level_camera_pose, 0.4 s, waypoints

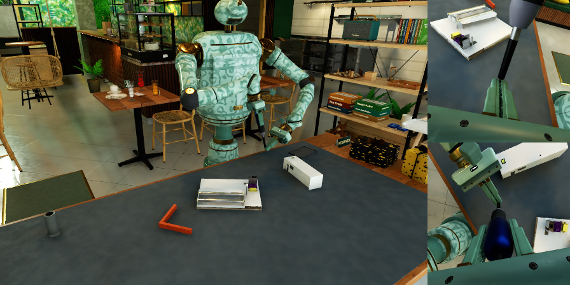R 220 473 1382, 25 96 14, 24 8 -97, 35. L 272 626 1412, -71 55 -43, -52 0 85, 2. Base. Camera 1505, 0 39 92, 100 0 0
R555618595525596514524508403035 L568657603429555457448500585002 B500500500

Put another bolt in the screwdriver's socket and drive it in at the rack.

R555618596525596515476521405024 L568656603428555456448500586000
